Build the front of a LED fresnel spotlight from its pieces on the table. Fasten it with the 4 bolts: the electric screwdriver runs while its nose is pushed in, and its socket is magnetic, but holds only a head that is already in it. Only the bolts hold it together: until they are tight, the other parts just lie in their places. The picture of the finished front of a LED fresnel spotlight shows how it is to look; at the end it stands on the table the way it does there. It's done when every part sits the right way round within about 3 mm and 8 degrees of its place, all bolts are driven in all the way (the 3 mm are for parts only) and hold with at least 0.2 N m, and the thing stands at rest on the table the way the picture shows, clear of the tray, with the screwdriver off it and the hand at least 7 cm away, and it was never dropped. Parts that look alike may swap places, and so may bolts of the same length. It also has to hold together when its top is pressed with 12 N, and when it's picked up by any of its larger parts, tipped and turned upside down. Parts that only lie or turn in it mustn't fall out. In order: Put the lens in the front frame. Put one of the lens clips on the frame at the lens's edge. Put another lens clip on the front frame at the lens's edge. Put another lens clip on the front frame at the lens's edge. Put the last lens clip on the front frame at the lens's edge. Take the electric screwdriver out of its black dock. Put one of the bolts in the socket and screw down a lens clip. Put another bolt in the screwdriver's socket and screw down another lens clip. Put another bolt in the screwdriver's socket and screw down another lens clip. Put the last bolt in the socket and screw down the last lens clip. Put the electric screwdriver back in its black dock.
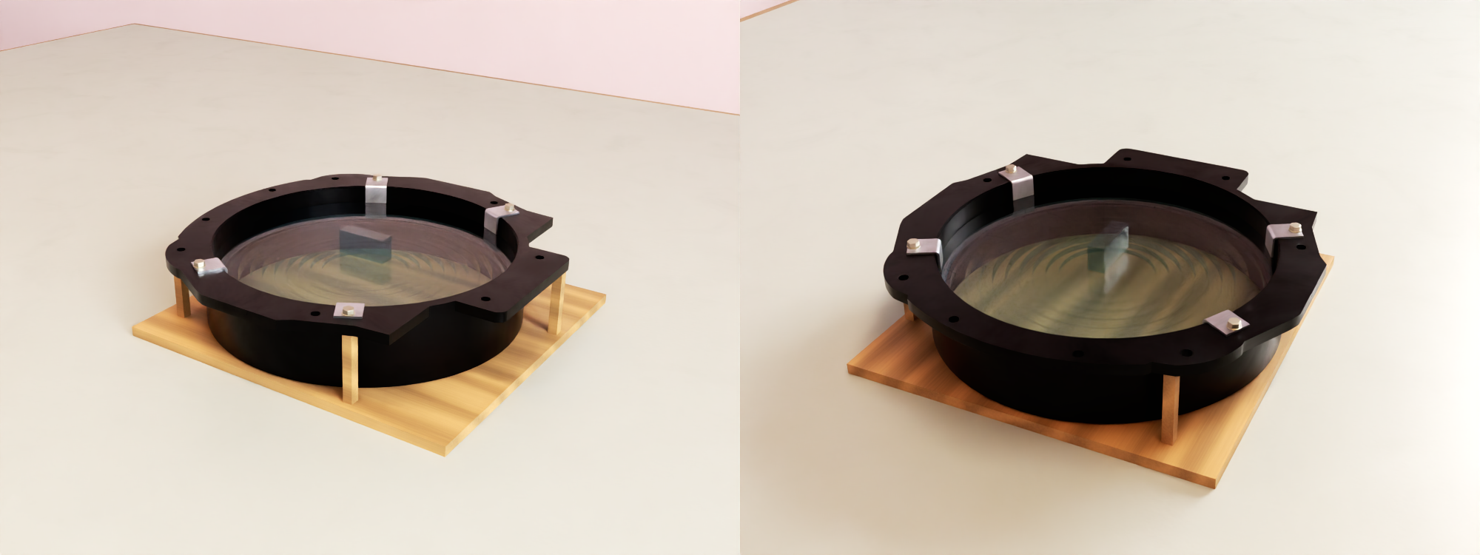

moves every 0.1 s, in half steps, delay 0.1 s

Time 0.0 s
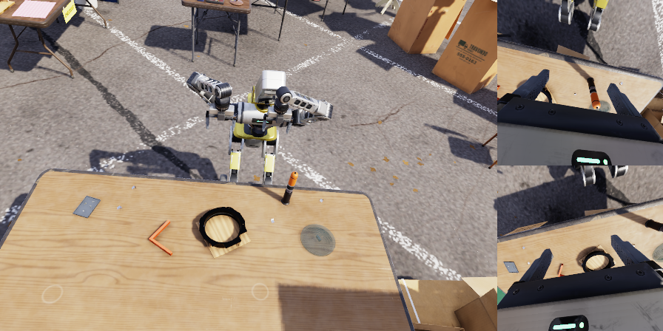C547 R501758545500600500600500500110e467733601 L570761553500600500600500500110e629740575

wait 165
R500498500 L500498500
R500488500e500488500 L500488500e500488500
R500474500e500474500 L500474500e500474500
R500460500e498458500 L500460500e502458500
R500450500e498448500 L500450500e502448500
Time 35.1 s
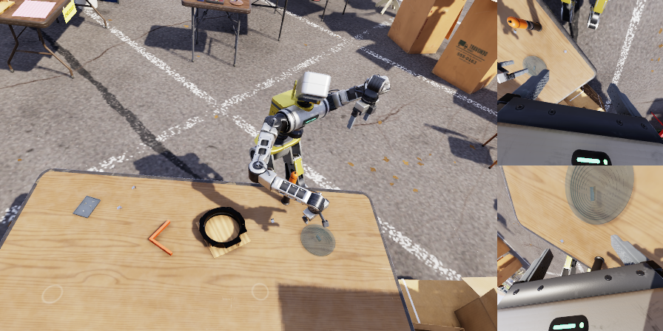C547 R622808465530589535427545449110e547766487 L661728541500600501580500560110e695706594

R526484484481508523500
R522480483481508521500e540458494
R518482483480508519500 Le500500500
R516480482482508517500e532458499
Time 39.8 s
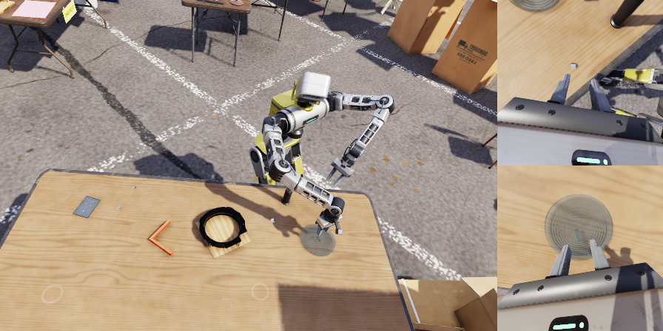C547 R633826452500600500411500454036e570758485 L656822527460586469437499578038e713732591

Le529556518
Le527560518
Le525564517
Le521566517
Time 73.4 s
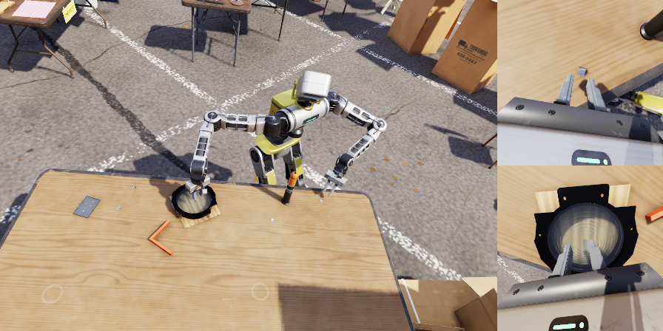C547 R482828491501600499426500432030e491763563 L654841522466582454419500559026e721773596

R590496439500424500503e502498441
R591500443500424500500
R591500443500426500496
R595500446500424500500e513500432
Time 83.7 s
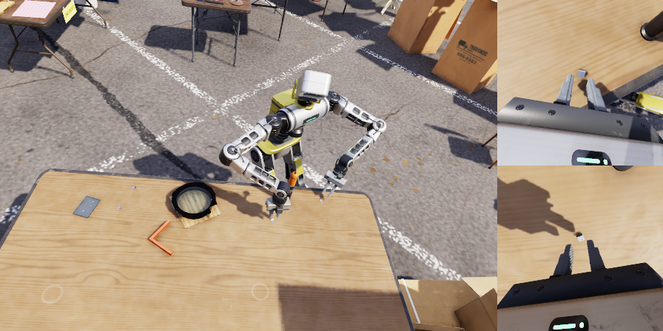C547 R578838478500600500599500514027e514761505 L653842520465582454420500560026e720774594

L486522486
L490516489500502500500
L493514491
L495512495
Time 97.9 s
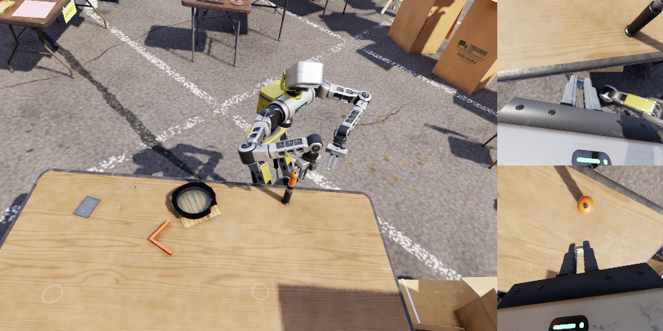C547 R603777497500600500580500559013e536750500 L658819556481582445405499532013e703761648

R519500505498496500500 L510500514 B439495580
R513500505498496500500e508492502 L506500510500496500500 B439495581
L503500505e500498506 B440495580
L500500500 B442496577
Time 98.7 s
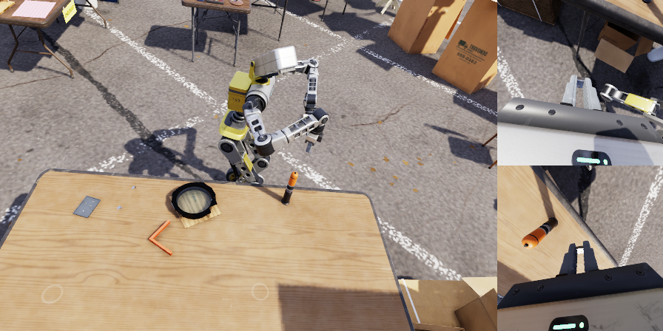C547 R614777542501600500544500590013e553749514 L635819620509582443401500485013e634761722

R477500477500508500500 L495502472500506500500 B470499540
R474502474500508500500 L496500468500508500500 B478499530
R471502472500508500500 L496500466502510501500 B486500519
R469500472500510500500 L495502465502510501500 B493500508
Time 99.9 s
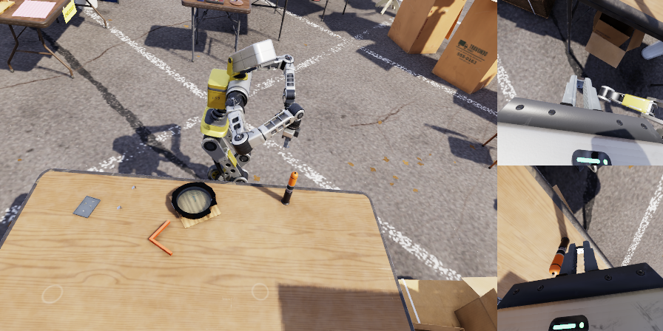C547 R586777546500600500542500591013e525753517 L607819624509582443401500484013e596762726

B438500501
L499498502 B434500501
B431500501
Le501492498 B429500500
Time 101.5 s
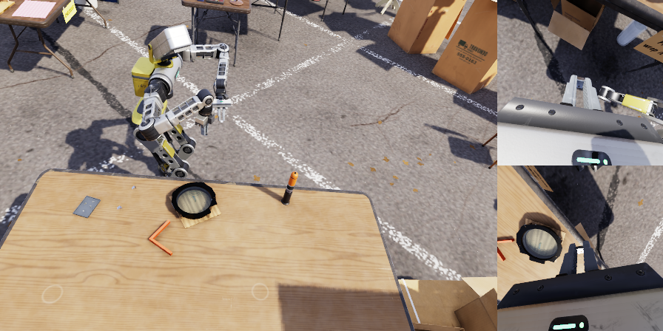C547 R480777556500600500542500591013e422752527 L500819634510582443401500483013e492760736

B488500500
hold
hold
hold
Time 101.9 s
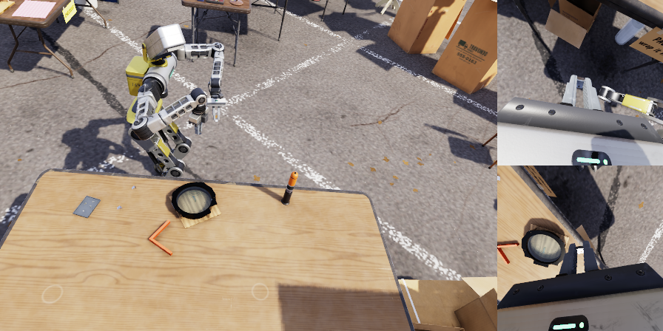C547 R474777556500600500542500591013e416752527 L494819634510582443401500483013e486760736

hold
hold
hold
hold
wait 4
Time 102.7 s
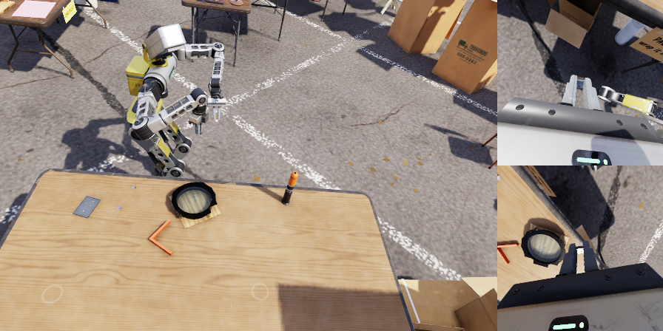C547 R474777556500600500542500591013e416752527 L494819634510582443401500483013e486760736

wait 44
B500500499
R498500499 L500500497 B502500495
R492500494500502500500 L498500493500502500500 B505500489
R485500487500504500500 L497500485500504500500 B508500481
R479500485500506500500 L495500481500506500500 B510500473
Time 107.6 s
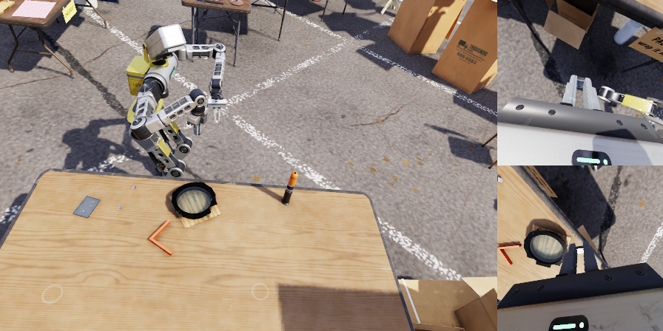C547 R472777554500600500545500589013e414753527 L495819631508582443401500486013e489760734

R474500485500508500500 L492500478500508500500 B513500466
R474500485500508500500 L491500478500508500500 B516499459
R476500485500506500500e470498501 L493500478500506500500 B519499453
R476514489503504507500 L492502480500506500500 B521499446
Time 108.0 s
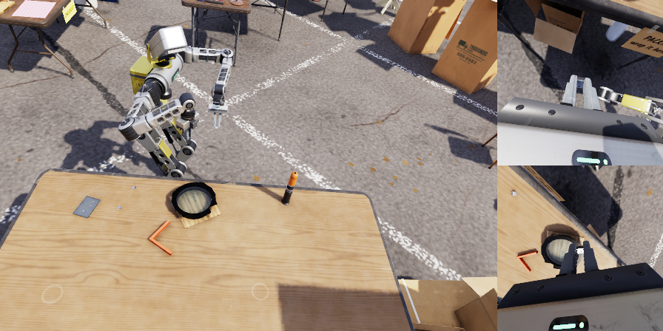C547 R461777543500600500558500581013e401754525 L495819616499582442400500502013e502761721

R482516498 L490502482500506500500 B523499441
R493510501502502501500 L490502485500506500500 B525498436
R501500498501504498500 L492498485 B527498431
R499500497500506500500 L490498487500504500500 B528498426
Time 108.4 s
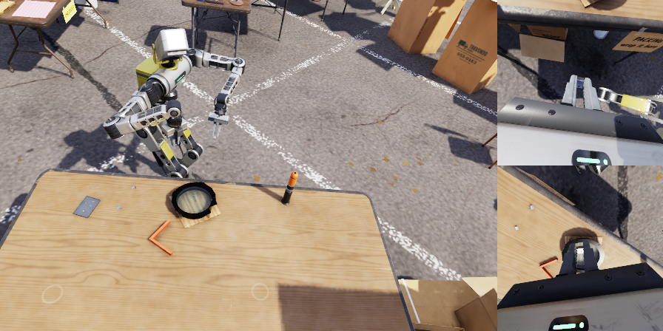C547 R447779532498600502573500568013e384754526 L494819594486582444403500524013e520761696

R499500497500506500500 L491500490500504500500 B530498423
L492500491500504500500 B531498420
R500500498500504500500 L494500492500504500500 B532498417
R498502498 L493500495 B532497415
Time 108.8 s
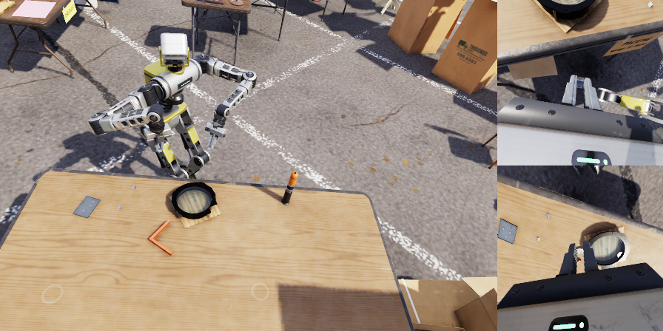C547 R429779521499600502589500546013e367754530 L487819570472582449412500548013e537761663

R498502498500502500500 L492500497500502500500 B533497415
R498500498500502500500 L494500498 B533497415
R500500500 B533498414
B533498415
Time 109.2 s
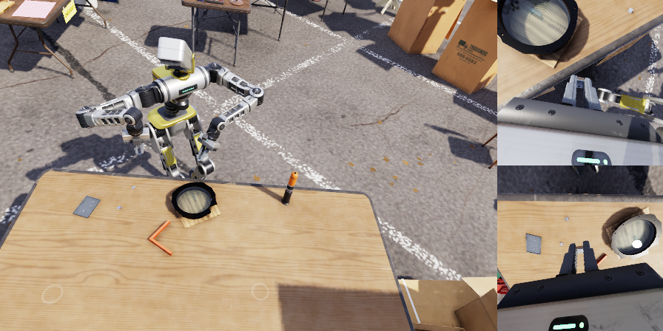C547 R407779515500600502598500520013e350754540 L475819547460582459428500570013e547761624

R500500502 B533498417
L504500499 B532497419
R500500500500498500500 L504500501 B530497422
R500500500500496500500 L507500502500498500500 B528498426
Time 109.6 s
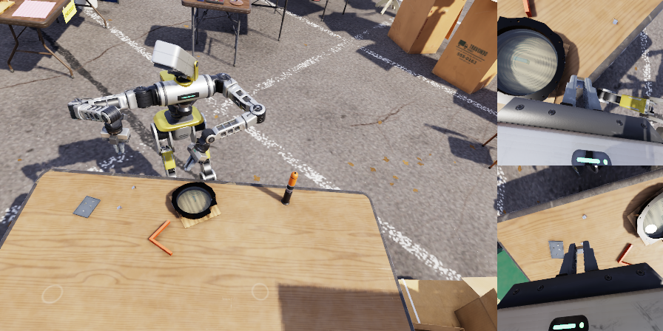C547 R386779514500600502600500496013e336754552 L459819528451582470447500585013e548761586

L510500503500496500500 B527499430
R503498501501496502500 L513500501500496500500 B526499434
R503498501 L513500500500496500500 B524499439
R503500501500496500500 L513500499500496500500 B521499445
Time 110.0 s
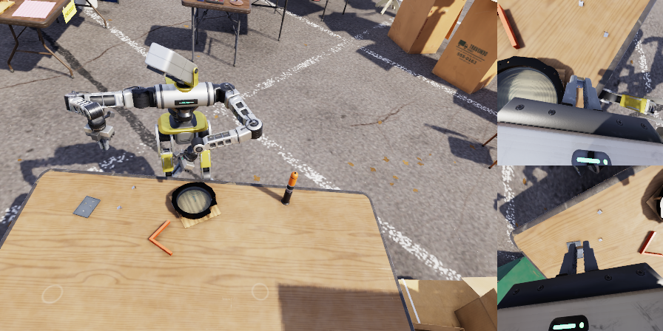C547 R368779518500600502598500479013e327754565 L445819517446582479464500593013e543761555

R502500503500494500500 L514498500500494500500 B519499451
R501498502 L516498499500494500500 B516499457
R501494494 L519500498500494500500 B514499464
R509484483496496501500 L522500498500494500500 B511500472
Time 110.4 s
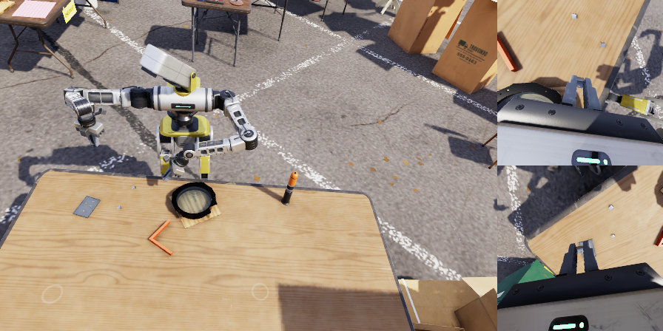C547 R357779522500600503595501468013e322754575 L436819510444582485473500596013e537761534

R518488477496494501500 L523500496500494500500 B508500479
R521496476497494500500 L523500496500494500500 B505500486
R520500477500494500500 L521500497500494500500
R519500480500492500500 L523500498500494500500
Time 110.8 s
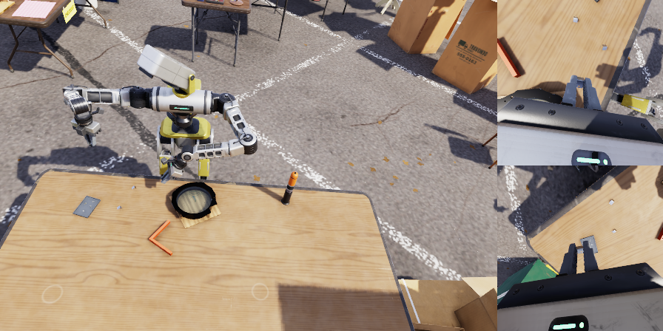C547 R356777520500600500594500466013e321753576 L435819507444582486474500597013e536761526

R518500484 L520500498500494500500
R512500489 L513500499
R503500494499498499500
hold
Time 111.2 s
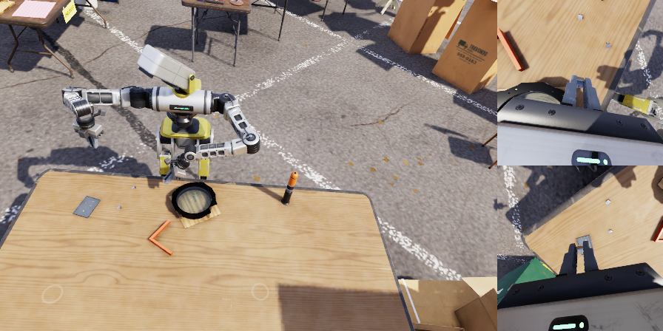C547 R359777517500600501595500469013e323752571 L439819507445582483471500596013e539761528

R500500500 L500500500
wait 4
E504500
E523500
E554500
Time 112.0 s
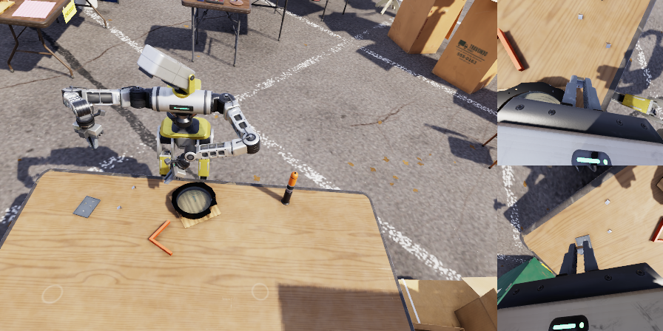C547 R359777516501600500595500470013e322752571 L439819506445582484471500596013e539761528

E589500
E616500
E627500
E619500
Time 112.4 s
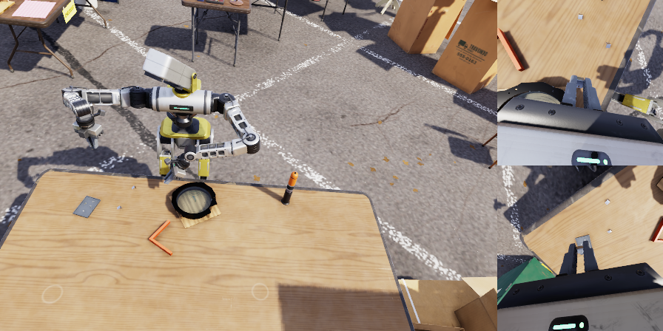C547 R359777516501600500595500470013e322752571 L439819506445582484471500596013e539761528

E595500
E559500
hold
hold
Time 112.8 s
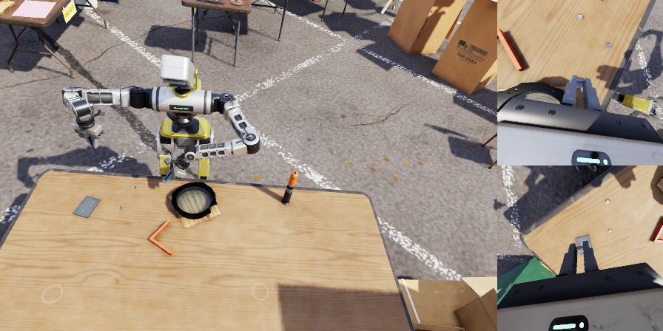C547 R359777516501600500595500470013e322752571 L439819506445582484471500596013e539761528

hold
hold
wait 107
L510502500502496496500
L526504501502488492500
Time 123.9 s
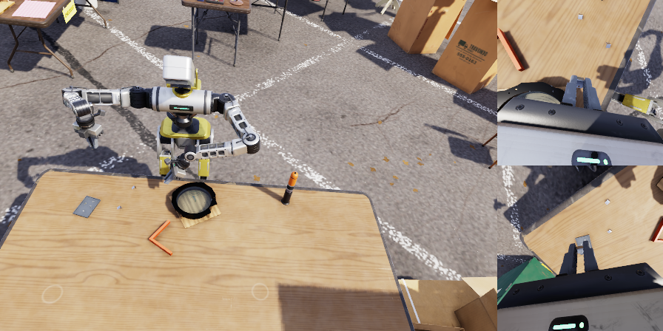C547 R359777516501600500595500470013e322752571 L439819506445582484471500596013e539761528

L554506506507476482500
L584510511513464471500
L607512514519452465500
L619512517524446463500e529468517
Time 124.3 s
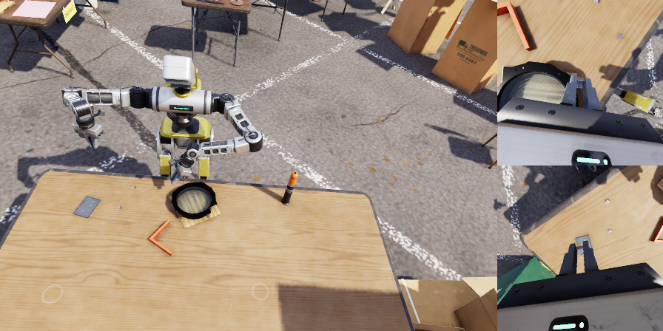C547 R359777516501600500595499470013e322752571 L447820507455587480459499591013e543758529

Re500500500 L623514521530444463500
L621514523531446465500e529478521
L605518522531454471500
L581516517525462479500
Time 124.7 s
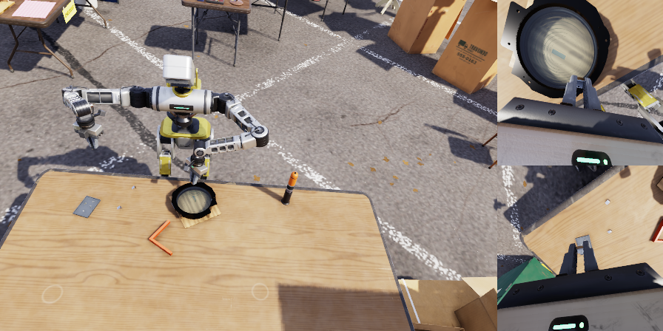C547 R359777517501600500595500470013e322752572 L472823511486598486428499569013e549753534

L550524512516476489500
L520524505
L504516502
hold
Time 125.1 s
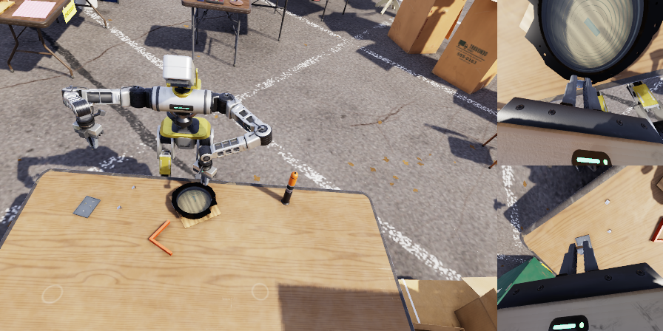C547 R359777516501600500595500470013e322751571 L487827514500600500414500550013e553754536

hold
hold
L500500498
hold
hold
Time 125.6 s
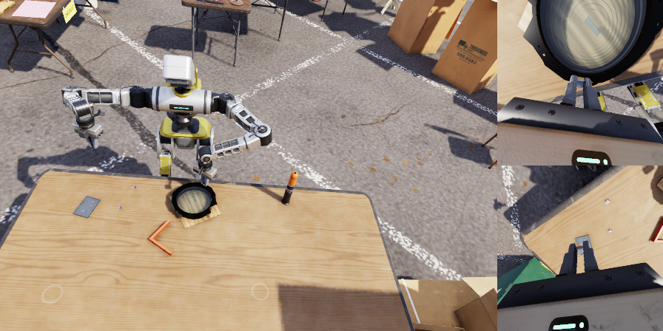C547 R359777516501600500595500470013e322751571 L487828514500600500414500551013e553754536

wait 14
L500502500
L498510500
L498522502502498498500
L498528502
L498528502500498500500
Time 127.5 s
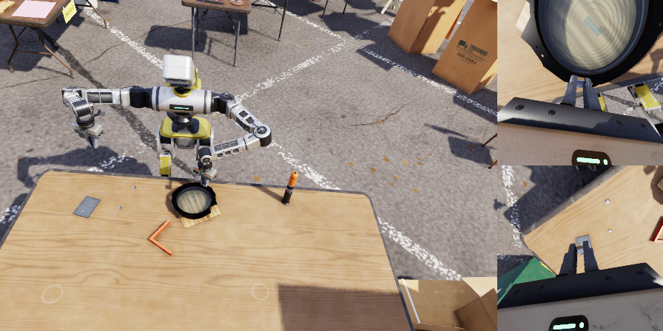C547 R359777516501600500595500470013e322751571 L486830514501600500413500550013e552755536

L500522502
L502514502
L502508502
hold
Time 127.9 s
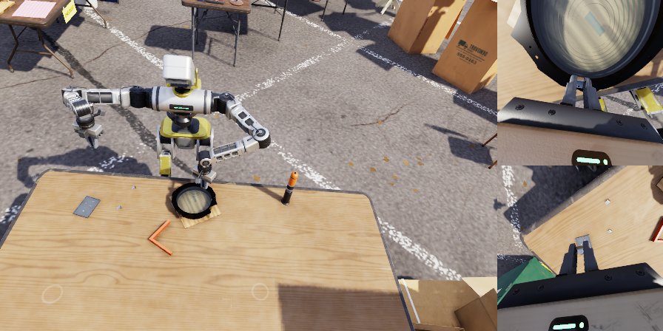C547 R359777516501600500595500470013e322751571 L486835515501600500413500549013e551758535

hold
hold
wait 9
L500500500500500500515
L500500500500500500511
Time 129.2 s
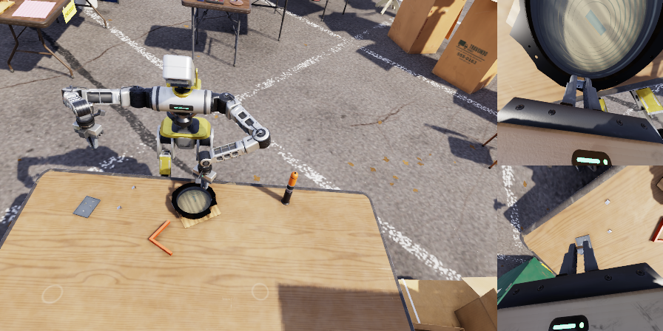C547 R359777516501600500595500470013e322751571 L486836515501600500413500549014e552758536

hold
hold
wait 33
R506502500502502498500 L500494500
R516506499508508496500 L500484500
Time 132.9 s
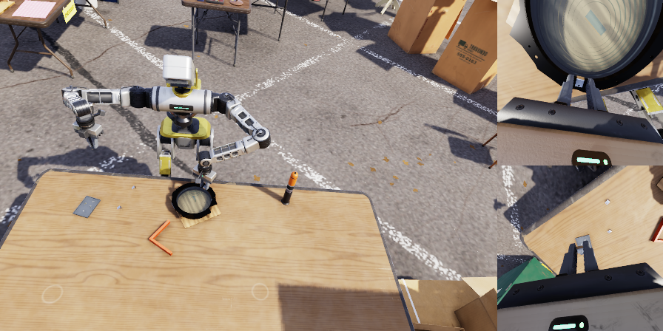C547 R359777516501600500595500470013e322751571 L486836515501600500413500549024e552758536

R538512496520516493500 L498468496496504502500
R566520493535526487500 L494450490488510507500
R589526490543534480500 L489442482477520517500e529472525
R605530486547540472500e531504429 L481450473465530527500
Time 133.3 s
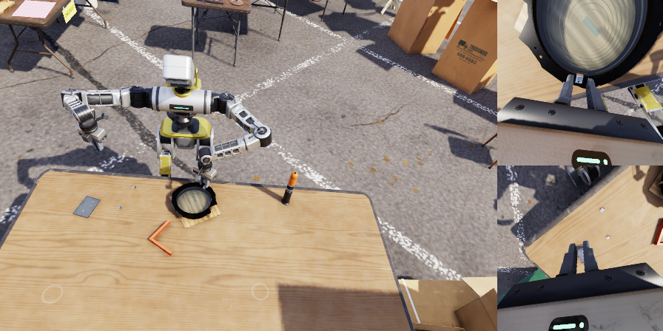C547 R365779516505599510593499462013e325750564 L486831514499600498414501551024e553755537

R613530485549544466500 L475460469457538534500
R617530483550544462500 L475464469456540540500
R619524479544546458500 L473458471460540544500e553512568
R621526477540546454500 L471460475464540549500
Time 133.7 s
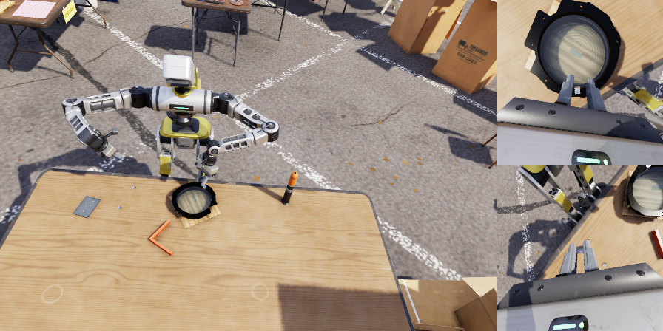C547 R390786512537583541575500434013e332753550 L481819508471592472431500572024e564755547

R613524475534544453500e513536483 L473462477468538547504
R597518476526538457500 L479466481474532543500
R583514479520534461500 L481468485478528539500
R575514479518532463500 L483468485482526537497e509534520
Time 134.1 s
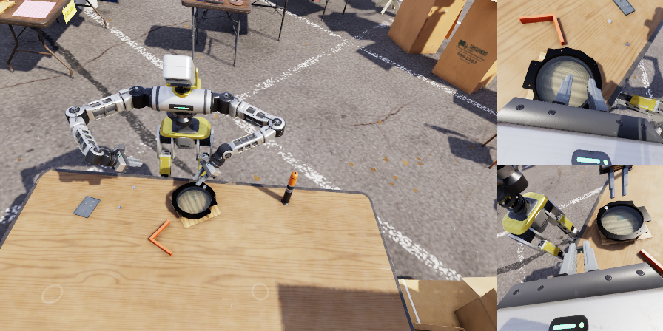C547 R411790508569558544554500416013e335761545 L476812504439572466451499587028e571758559

R573514477514530463500e504538498 L485470485485526535500
R571512477512528462500 L487472487487526535500e498568512
R575512477510530460500 L484468489488528538500
R587518472510536452500 L482462489490534546500
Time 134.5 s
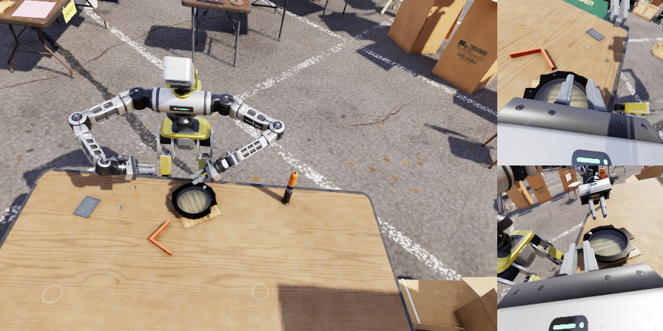C547 R429793503591528530532500405013e337769544 L472805500415545474471499596025e572768562

R591520470508538450500 L477458487490534550500
R583512477504532462500 L468466489492526542500
R567504487501520476500 L462480494495516528500
R544498494 L466492499
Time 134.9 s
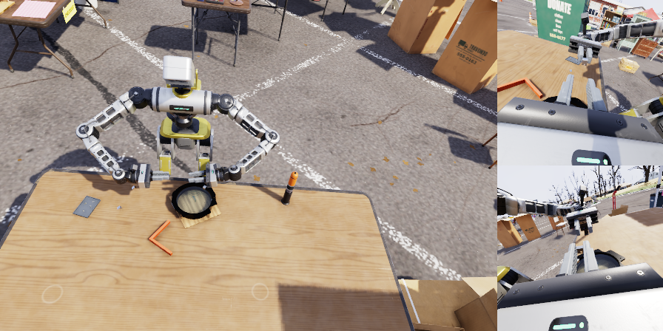C547 R445797498599499510510501401013e343784543 L469798498402517491491499600025e566782558

R526498497498504496500 L478500501500502504500
R512498500498502500500 L488502502
hold
L500500500
